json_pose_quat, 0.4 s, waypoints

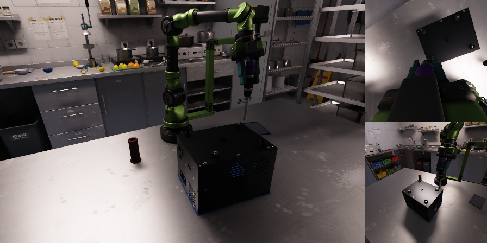R 367 117 353, 39 -11 -91, -30 -95 -1, 34. Camera 886 -369 524, -83 38 -42, 43 90 -3
{"arm": {"position": [0.367, 0.117, 0.353], "rotation": [0.027, 0.966, -0.151, 0.206], "gripper": 0.034}}

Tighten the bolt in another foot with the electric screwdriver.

{"arm": {"position": [0.365, 0.110, 0.353], "gripper": 0.000}}
